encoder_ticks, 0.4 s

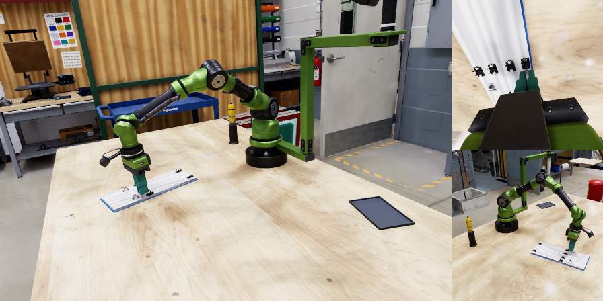R joints -27 55 -37 74 10 78 131, 510 51 36, -7 -2 -100, -25 97 0, 6. Camera 621 1013 473, -38 -86 -33, -90 43 -8
1736,2671,1624,2887,2160,2935,3534,6

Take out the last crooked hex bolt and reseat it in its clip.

1738,2678,1626,2888,2166,2926,3536,0
